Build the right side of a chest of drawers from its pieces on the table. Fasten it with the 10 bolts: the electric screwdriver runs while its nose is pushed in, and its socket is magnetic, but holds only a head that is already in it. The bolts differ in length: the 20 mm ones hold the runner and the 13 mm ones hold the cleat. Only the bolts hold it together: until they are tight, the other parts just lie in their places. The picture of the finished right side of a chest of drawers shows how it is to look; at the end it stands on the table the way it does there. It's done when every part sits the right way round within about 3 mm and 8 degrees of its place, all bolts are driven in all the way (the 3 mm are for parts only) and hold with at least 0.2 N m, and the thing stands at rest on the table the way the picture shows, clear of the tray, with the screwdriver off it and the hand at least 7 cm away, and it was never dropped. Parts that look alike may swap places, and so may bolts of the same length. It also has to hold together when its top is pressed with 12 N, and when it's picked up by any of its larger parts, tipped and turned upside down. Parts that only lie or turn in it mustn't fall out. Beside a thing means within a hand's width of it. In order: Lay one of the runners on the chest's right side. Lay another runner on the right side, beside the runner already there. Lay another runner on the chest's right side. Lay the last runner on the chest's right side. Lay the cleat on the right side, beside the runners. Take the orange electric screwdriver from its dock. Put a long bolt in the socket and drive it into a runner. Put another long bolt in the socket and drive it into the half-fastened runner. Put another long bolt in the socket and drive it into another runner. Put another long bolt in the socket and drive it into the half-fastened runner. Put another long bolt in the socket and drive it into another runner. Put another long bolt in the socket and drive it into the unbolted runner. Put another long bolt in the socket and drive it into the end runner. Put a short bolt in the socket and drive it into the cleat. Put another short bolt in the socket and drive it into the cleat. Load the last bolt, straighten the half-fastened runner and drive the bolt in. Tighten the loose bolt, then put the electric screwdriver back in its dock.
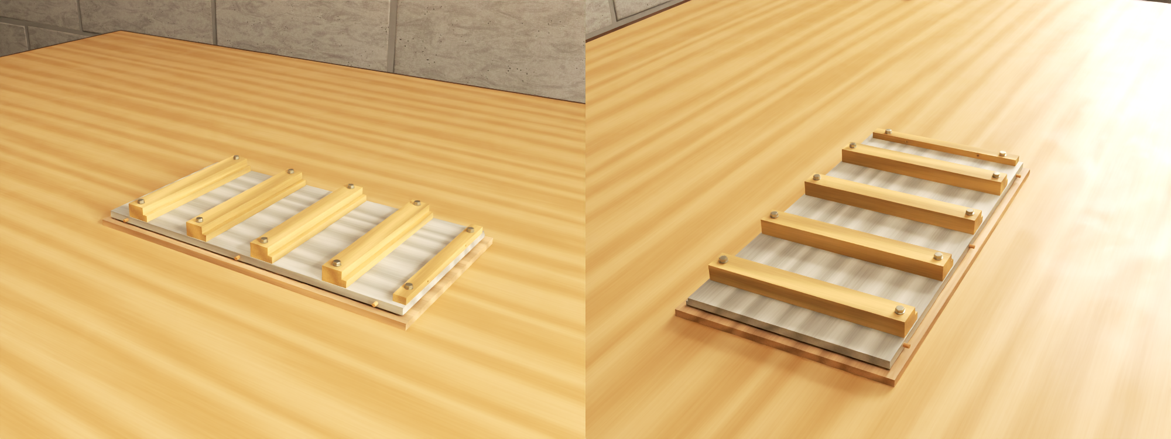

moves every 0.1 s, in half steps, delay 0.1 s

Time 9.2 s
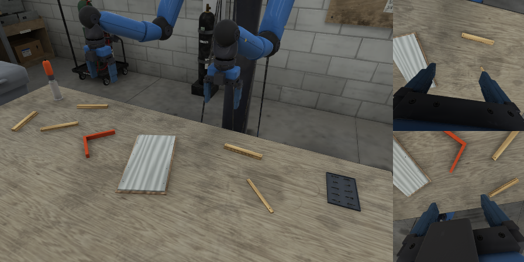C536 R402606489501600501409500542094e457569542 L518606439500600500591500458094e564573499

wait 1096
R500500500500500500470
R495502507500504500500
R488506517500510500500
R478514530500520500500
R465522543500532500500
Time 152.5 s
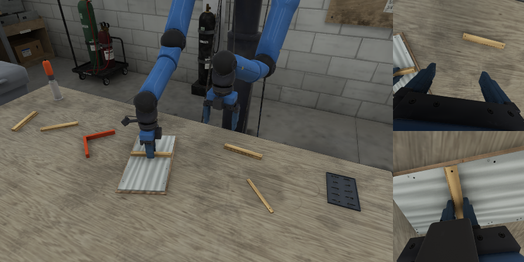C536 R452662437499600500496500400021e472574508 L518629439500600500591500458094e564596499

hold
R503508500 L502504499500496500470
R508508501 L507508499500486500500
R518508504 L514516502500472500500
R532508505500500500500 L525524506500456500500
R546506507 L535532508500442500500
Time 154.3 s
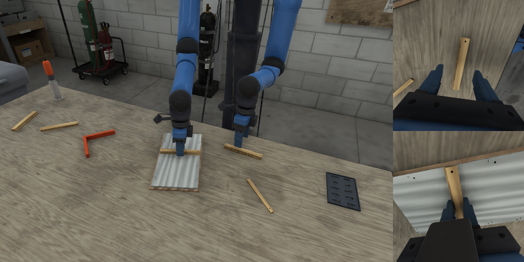C536 R482662441497600500495500400021e487585519 L541652445500600500547500588064e580602515

R542506508 L500500500
R535506508
R526506507
R515506506
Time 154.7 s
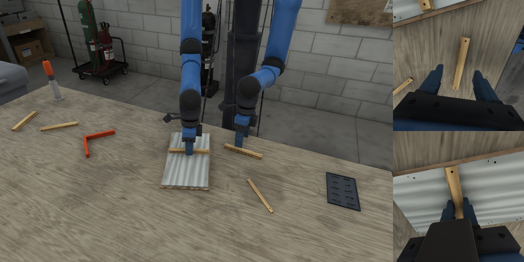C536 R490662442497600500495500400021e490587520 L541652445500600500546500589064e580602515

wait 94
R505506503
hold
R504506502
R501508502
R500508500
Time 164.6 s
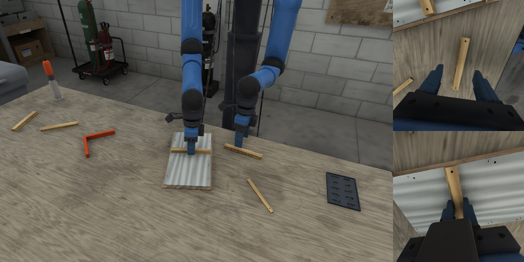C536 R491662442497600500495500400021e491587520 L541652445500600500547500588064e580602515

R499506498
hold
hold
hold
hold
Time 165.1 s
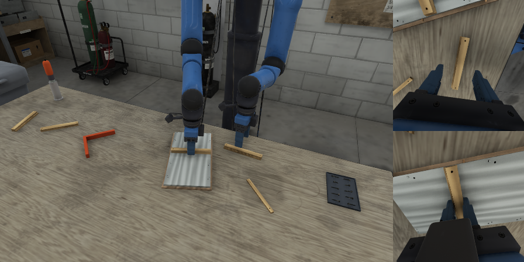C536 R491662442498600501495501400021e491586520 L541652446500600500547500589064e580602515

hold
hold
hold
hold
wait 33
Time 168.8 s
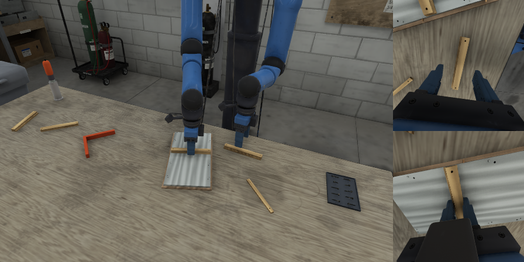C536 R491662442498600500495500400021e491586520 L541652446500600500547500588064e580602515

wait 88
R500504500
hold
R501502502
R501502502500500500519
hold
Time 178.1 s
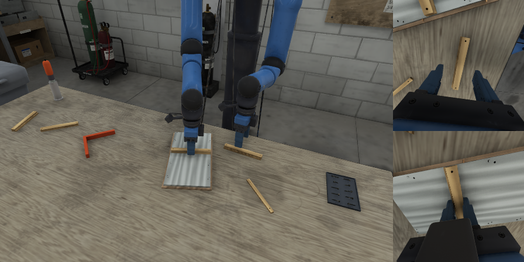C536 R491662442498600500495500400021e491587520 L541652445500600500547500588064e580602515

hold
hold
hold
R500502500
hold
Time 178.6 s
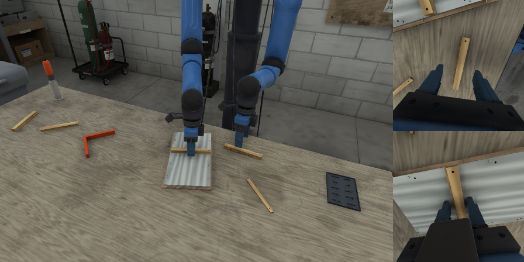C536 R491662442498600500495500400040e491587521 L541652445500600500547500588064e580602515

R500498500
R500492500
R499478498
R496464498
R484460502502502499500
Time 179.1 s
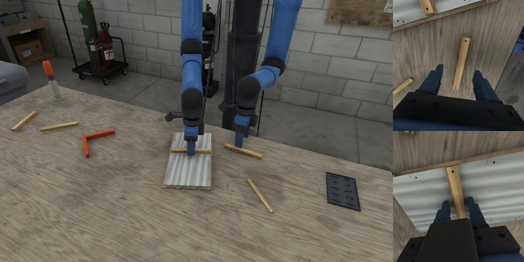C536 R491660442498600500495500400040e491587521 L541652445500600500547500589064e580602515

R468460505500506497500
R449470507499508498500
R432484510502510499500
R427492511502510499500
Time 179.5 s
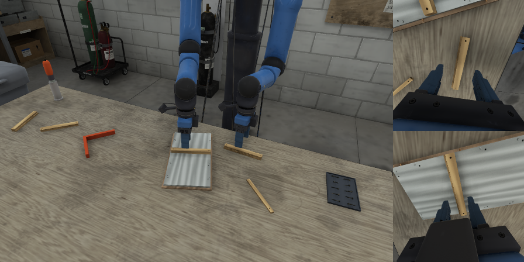C536 R484652443499600500491500400040e488589523 L541652445500600500547500588064e580602515

R433496509500508500500
R448500508500508500500
R467500506
R482500504500502500500
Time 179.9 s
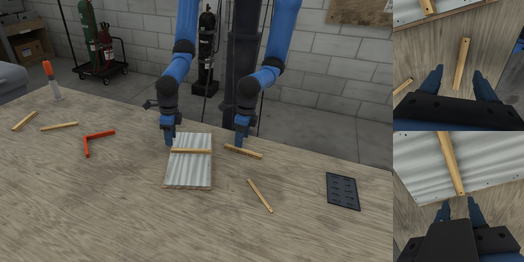C536 R470651445500600501484501401040e482589524 L541652445500600500547500588064e580602515

hold
hold
R500500500
hold
hold
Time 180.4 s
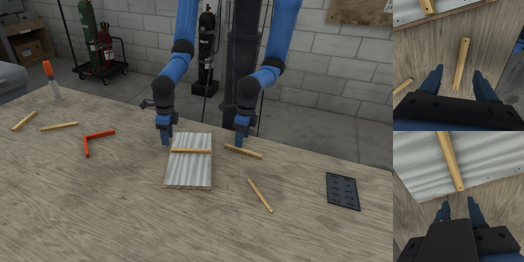C536 R468651445500600501483501401040e481589524 L541652445500600500547500588064e580602515

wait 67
L500502500500500500478
L502508499
L504516499
L507528499
L510538500
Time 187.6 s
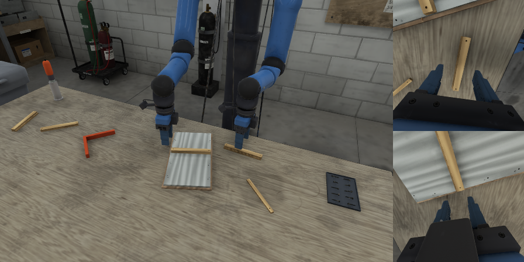C536 R468651445500600501483501401040e481589524 L541654445500600500547500588064e580602515

L510540500
L507534499
L502528499
L500522500
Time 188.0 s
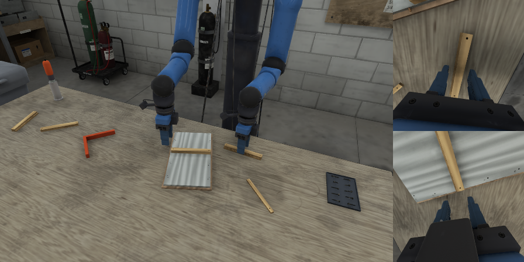C536 R468651445500600501483501401040e481589524 L543662445500600500547500589042e581602516

L500512500
L503506500
hold
L500500500
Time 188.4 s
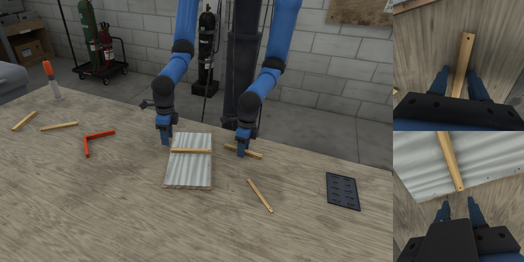C536 R468651445500600501483501401040e481589524 L543666445500600500547500588042e581602516

L498500501500500500460
L498500501500500500460
L500498500500500500460
L500498500500500500462
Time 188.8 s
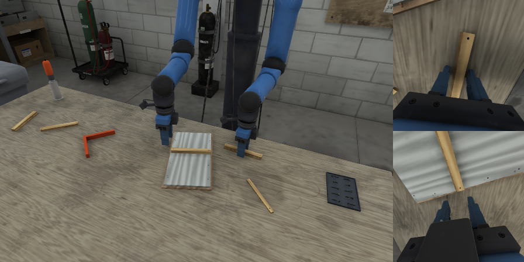C536 R468651445500600501483501401040e481589524 L543666445500600500547500588030e581602516

hold
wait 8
R500498500
R500490500 L500494500
R500480500 L500484500
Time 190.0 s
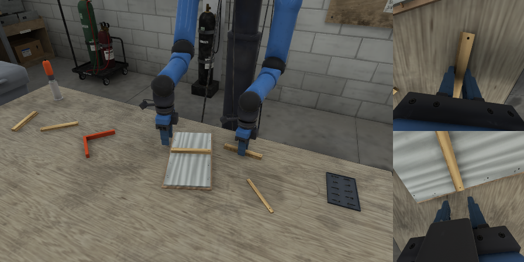C536 R468651445500600501483501401040e481589524 L543666445500600500547500588021e581602516

R500466500 L502468499
R500450500 L505454496502504499500
R500438500 L515446486502518499500
R502432499 L525446473500532500500
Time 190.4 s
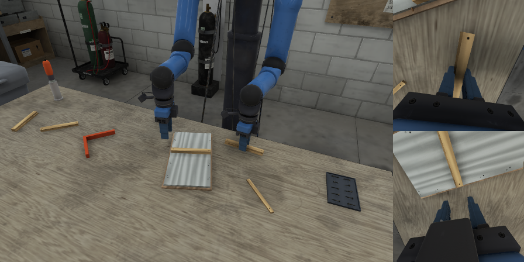C536 R468642445500600501483501401040e481589524 L544658444501600500550500587021e581602515

R502436499 L536456459500546500500
R500444500 L546464446500560500500
R500460500 L553470438499568498500
R500476500 L555474434499572498500
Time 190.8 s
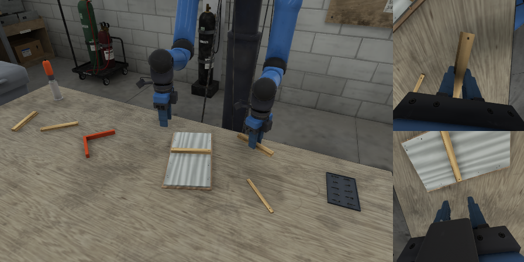C536 R468628445500600500483500401040e481588522 L553648434500600500579500561021e580601509

R500488500 L555474437500574500500
L556474438500574500500
L555476437499574498500
L553478435499576498500
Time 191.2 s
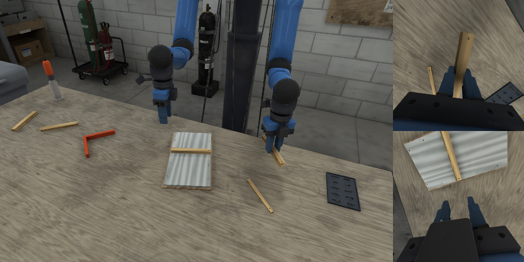C536 R468626445500600501483501401040e481587522 L565643420500600501600500509021e581598498

L555478434499576498500
L556478436499574498500
L555476437499574498500
L553476435500574500500
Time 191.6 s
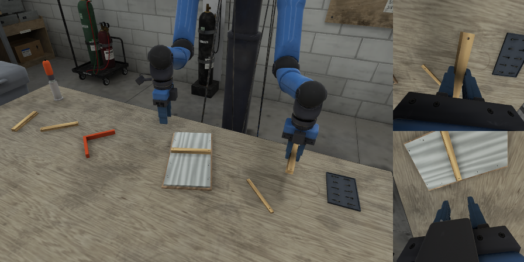C536 R468626445500600501483501401040e481587522 L577638405500600501588500453021e583593485

L555476434500574500500
L555474434497574500500
L555474434497574500500
L552476437500572500500
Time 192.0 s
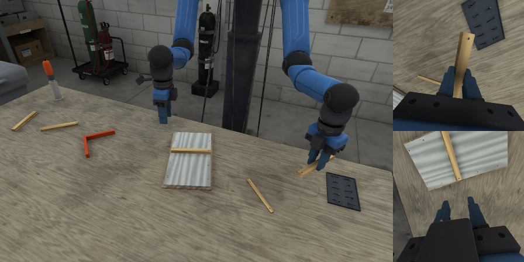C536 R468626445500600501483501401040e481587522 L589633390500600501549500413021e588584471

L547478443500566500500
L541480452499556498500
L530486467497540500500
L520492480497526500500
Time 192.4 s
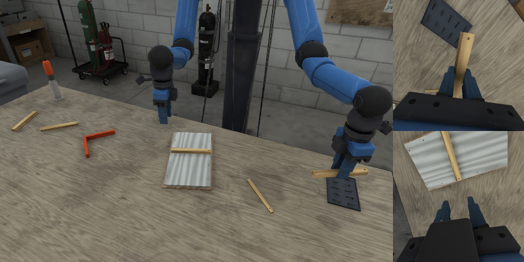C536 R468626445500600501483501401040e481587522 L599629378500600501504501400021e593571458

L509496493500512500500
L503496498
hold
hold
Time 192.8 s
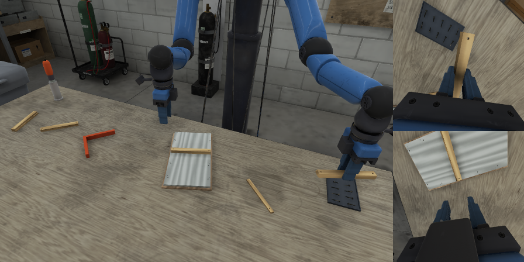C536 R468626445500600501483501401040e481587522 L601628376500600501496501400021e594567455

hold
B500498500
B500493500
B500485500
R495500504 L497496502499500498500 B500475500
B501467500
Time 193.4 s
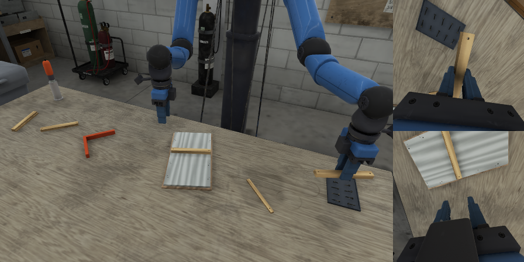C536 R466626446500600501483501401040e478587523 L599629378500600501496501400021e591567457

B501460500
L494496502 B501453500
B501446501
B501442501
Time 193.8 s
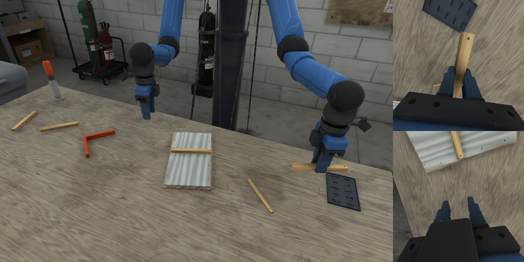C536 R449626453500600501483501401040e462587530 L582628385500600501496501400021e575568464

B501438500
B501435500
B501433500
B501432500
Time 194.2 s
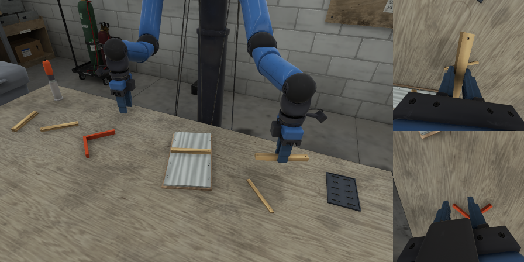C536 R424626464500600501483501401040e437587541 L558628396500600501496501400021e550568475

B501433501
B501434501
B500437500
B500441500
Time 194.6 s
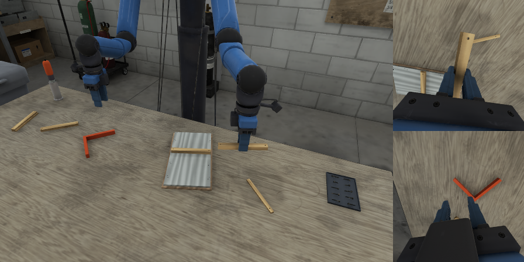C536 R396626476500600501484501401040e409587553 L530628408501600500496500400021e523568487

B501446500
B501451500
B501458500
B501465501
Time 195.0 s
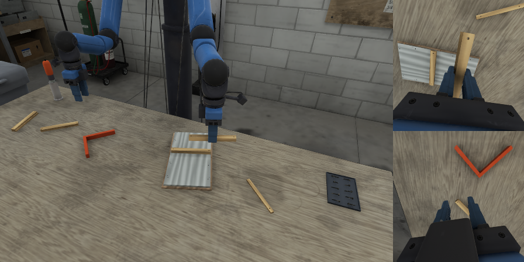C536 R373626487500600501484501401040e386587563 L507628418501600500496500400021e500568497

B500473501
B500482500
B500491499
hold
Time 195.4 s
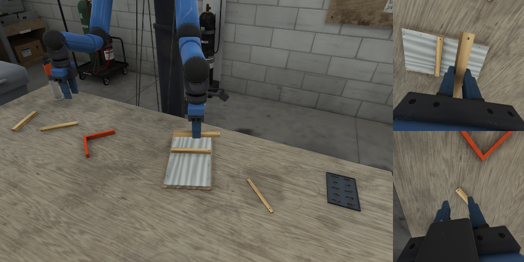C536 R362627492501600501484501401040e375587568 L496628424501600500496500400021e489568503

hold
hold
hold
hold
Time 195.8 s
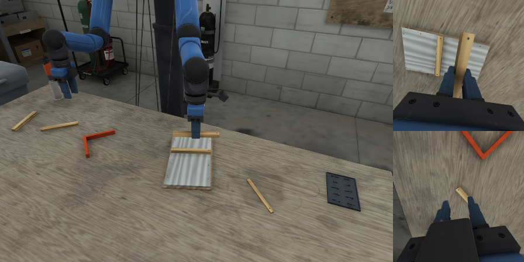C536 R362626491500600501484501401040e375587568 L496628423500600501496501400021e488568503

hold
hold
hold
hold
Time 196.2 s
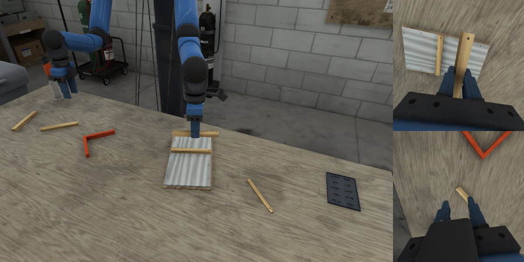C536 R362626492500600501484501401040e374587568 L495628424501600500496500400021e488568503

hold
hold
hold
hold
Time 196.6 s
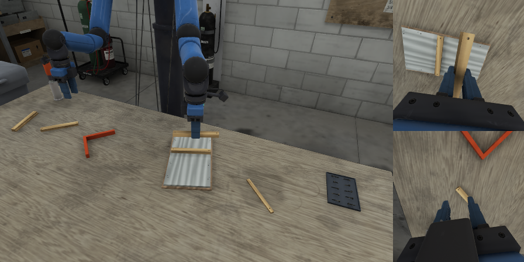C536 R362626492500600501484501401040e374587568 L496628423500600501496501400021e488568503

hold
hold
hold
hold
hold
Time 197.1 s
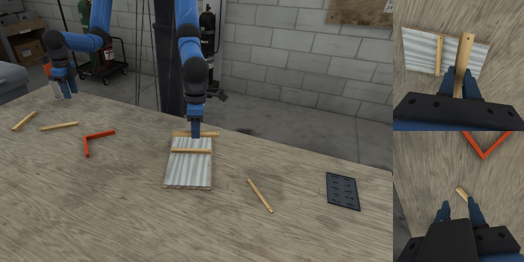C536 R362626492500600501484501401040e374587568 L496628424500600501496501400021e488568503

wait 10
R500504500 L500502500
R500514500e500516500 L500514500e500516500
R500530500e500532500 L500530500e500534500
R500542500e500546500 L500544500e500548500
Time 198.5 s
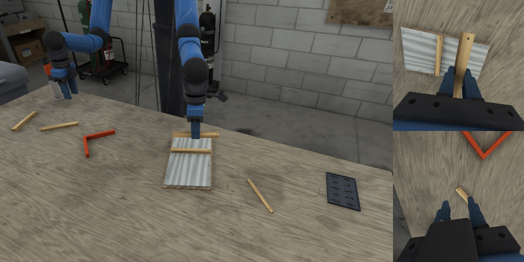C536 R362628492500600501484501401040e374588568 L496629423500600500496500400021e488569503

R500550500e500554500 L500550500e500554500
R500558500e500562500 L500556500e500562500
R500558500e499566498 L500558500e500566500
R500554503e499570496 L500556500e500568497
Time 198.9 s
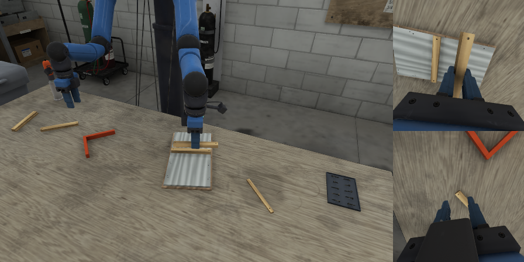C536 R362640492500600501484501401040e375599569 L496641424500600500496500400021e488579503

R501548502e499568496 L500548500e500566497
R500536500e499560493 L502534499e501558494
R499522498e498544491 L500520497e501544494
hold
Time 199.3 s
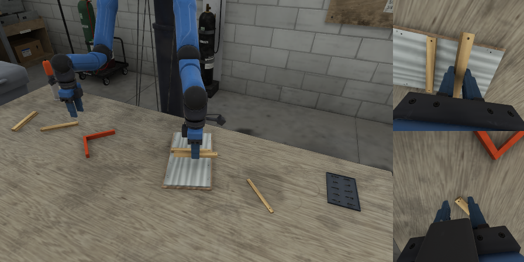C536 R362650492500600501484501401040e375609569 L496652424501600500496500400021e488590503

hold
hold
hold
hold
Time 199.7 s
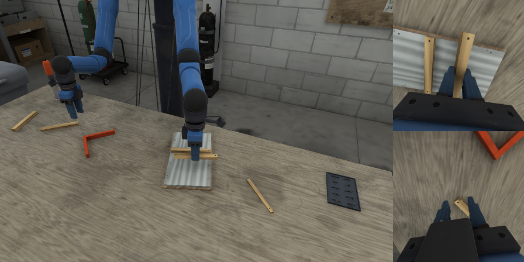C536 R362651492500600501484501401040e374611568 L496653423500600500496501400021e488591503

hold
hold
hold
hold
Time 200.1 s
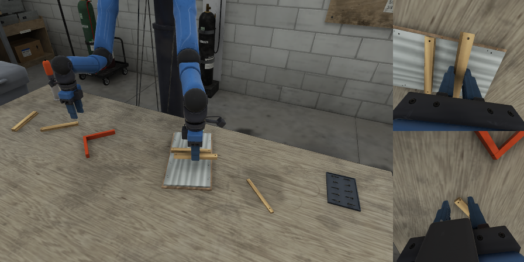C536 R362651492500600501484501401040e374611568 L496653423500600500496501400021e488592503

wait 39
L498502501
L492506503
L484514505500502500500
L475524504
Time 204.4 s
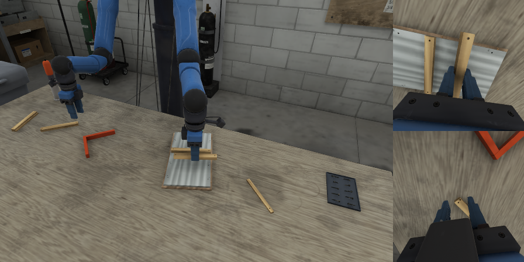C536 R362651492500600501484501401040e374611568 L495654424500600501496501400021e488592503

L475528504498502501500
L482528504
L491524502
L497516500
